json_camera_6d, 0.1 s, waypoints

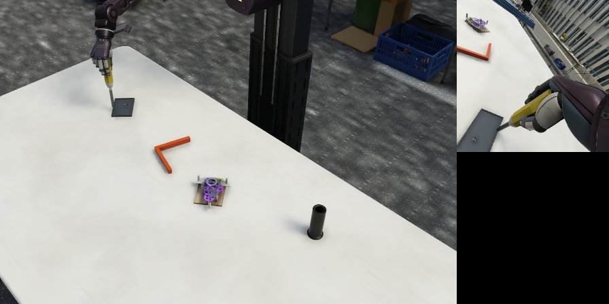R -434 -289 1800, 0 80 60, -16 59 -79, 22, tips 13 14 104, 20 47 105, 6 49 105, -8 36 47, -18 35 43. Base. Camera 1164, 1 -75 -66
{"arm": {"position": [-0.434, -0.289, 1.800], "rotation": [0.987, 0.092, -0.129, -0.158, 0.590, -0.792], "gripper": 0.022, "thumb": [0.013, 0.014, 0.104], "index": [0.020, 0.047, 0.105], "middle": [0.006, 0.049, 0.105], "ring": [-0.008, 0.036, 0.047], "little": [-0.018, 0.035, 0.043]}, "base": [0.000, 0.000, 0.000]}

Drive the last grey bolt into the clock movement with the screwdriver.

{"arm": {"position": [-0.422, -0.294, 1.806], "rotation": [0.987, 0.088, -0.134, -0.160, 0.601, -0.783], "gripper": 0.007, "thumb": [0.013, 0.025, 0.102], "index": [0.019, 0.043, 0.104], "middle": [0.005, 0.040, 0.101], "ring": [-0.008, 0.037, 0.047], "little": [-0.018, 0.035, 0.043]}, "base": [0.000, 0.000, 0.000]}
